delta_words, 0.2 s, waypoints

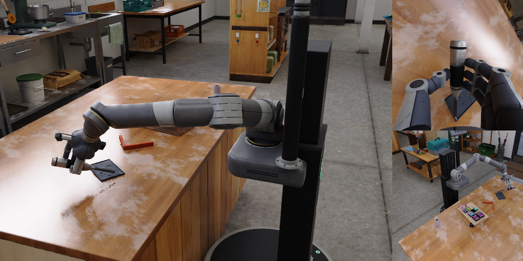R -450 661 1267, -51 77 39, -8 -49 87, 26, tips 0 -26 176, 30 23 177, 0 24 177, -30 24 177. Base. Camera 751, -1 39 92, 100 2 0

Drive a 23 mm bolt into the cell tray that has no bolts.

R right 10 up 12 near 11 tipnear 1 tipleft 4 close 15t500525489i500486496m500487496r500486495 B500500500
